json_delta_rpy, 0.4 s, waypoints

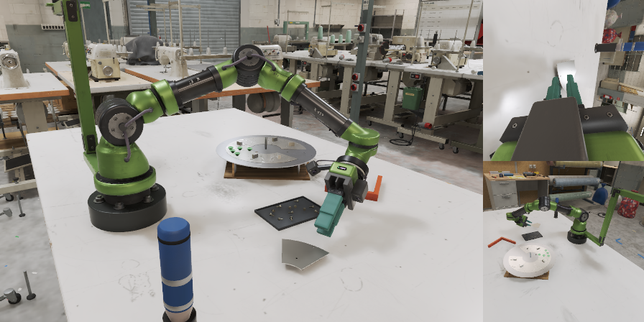R 284 -333 46, -76 -30 -57, -54 -21 82, 16. Camera -172 -743 401, 51 79 -35, 84 -54 1

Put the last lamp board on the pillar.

{"arm": {"position": {"x": -19.7, "y": -0.9, "z": -22.7}, "rotation": {"roll": 0.0, "pitch": 0.0, "yaw": 0.1}}}
